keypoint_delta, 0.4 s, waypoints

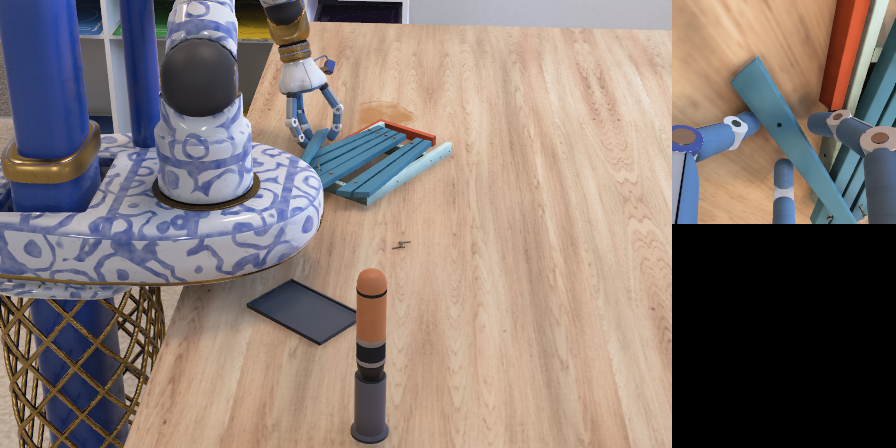R -41 879 1943, 22 94 -25, 38 -32 -87, 45, tips 0 -31 147, 26 15 147, -26 15 147. Base. Camera 903, 0 48 88, 100 0 0

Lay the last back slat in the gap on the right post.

R500500500506496485494506514t500506499i495497499m506496499 B500500500
